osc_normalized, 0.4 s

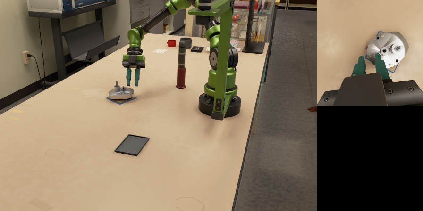R 385 2 65, -12 51 -85, 98 22 -1, 25. Camera -180 1260 576, 30 -86 -41, -94 -33 0

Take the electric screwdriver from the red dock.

[-0.005, 0.000, 0.183, 0.000, 0.000, 0.000, 0.36]
